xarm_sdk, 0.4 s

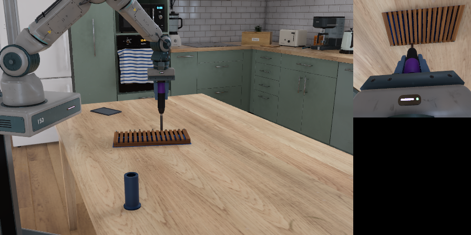R 490 323 173, -1 1 -100, -91 -41 0, 31. Base. Camera 990 -1156 513, -27 93 -27, 96 28 0
arm.set_servo_cartesian([490.2, 323.1, 173.3, 179.8, 0.6, -66.0])
arm.set_gripper_position(243)
base.move(0.0, 0.0, 0.0)

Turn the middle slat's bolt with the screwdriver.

arm.set_servo_cartesian([513.9, 332.8, 172.8, 171.2, 0.1, -66.4])
arm.set_gripper_position(167)
